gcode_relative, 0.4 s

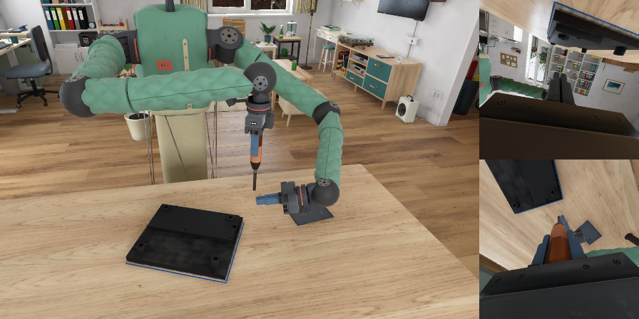R 762 222 323, -1 -1 -100, -90 44 0, 31. L 765 241 131, -26 -94 -22, 96 -26 0, 2. Base. Camera 1530 20 758, -84 17 -51, 19 98 1

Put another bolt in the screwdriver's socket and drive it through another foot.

T1 G91 G1 X0.0 Y0.0 Z0.0 A0.0 B0.0 C0.0 S0.5
T2 G91 G1 X0.3 Y-1.4 Z1.8 A-1.2 B0.5 C0.4 S0.0
